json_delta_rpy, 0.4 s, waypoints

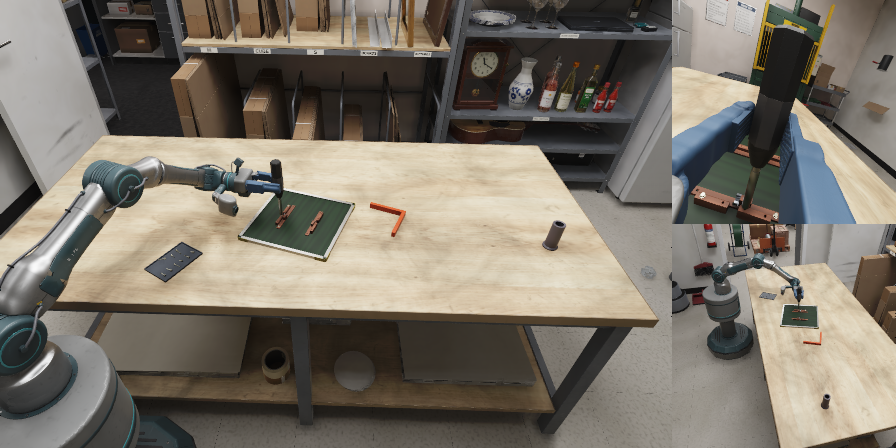R 648 -493 153, -19 -98 2, -98 19 -1, 33. Base. Camera -473 -708 926, 77 2 -63, 3 -100 1

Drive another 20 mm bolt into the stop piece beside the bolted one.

{"arm": {"position": {"x": 0.1, "y": 0.8, "z": -4.8}, "rotation": {"roll": 0.3, "pitch": 0.5, "yaw": -0.1}, "grip": 0.01}, "base": {"forward": 0.0, "left": -0.1, "turn_left": 0.0}}
